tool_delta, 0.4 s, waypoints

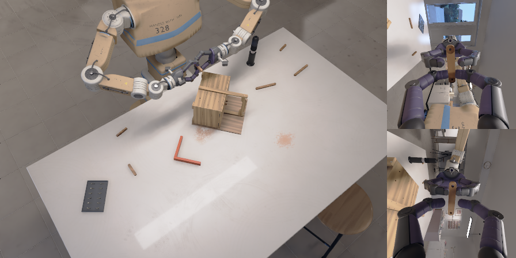R 31 1069 1040, 81 -2 58, -1 -100 -2, 22, tips 0 -20 130, 0 19 131. L 7 1069 1050, -82 0 -57, 1 -100 -2, 7, tips 0 12 129, 0 -11 129. Base. Camera 2135, 0 84 55, 100 0 0

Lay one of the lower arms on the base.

R500501484500500500499t500500500i500500500 L501499500500500500493t500493496i500513494
